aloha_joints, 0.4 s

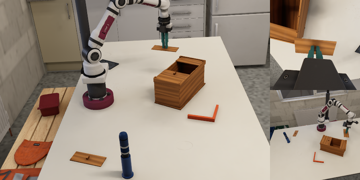R joints -33 32 80 -22 81 120, 380 250 209, -1 1 -100, -94 35 1, 7. Camera 363 -1603 975, -8 87 -49, 100 5 -8
[-0.577, 0.557, 1.395, -0.391, 1.408, 2.095, 0.08]

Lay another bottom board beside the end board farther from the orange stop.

[-0.364, 0.601, 1.300, -0.426, 1.476, 1.946, 0.00]
